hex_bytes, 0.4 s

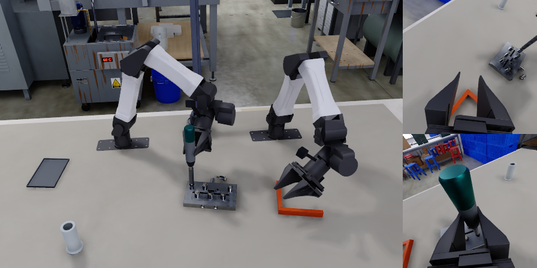R -44 674 858, -27 41 -87, -95 0 30, 30. L 220 737 751, -69 64 -35, -44 1 90, 40. Camera 847, -1 58 81, 100 1 0

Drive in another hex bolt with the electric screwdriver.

7E97EF80780A8127FCBA780080080080080080075C
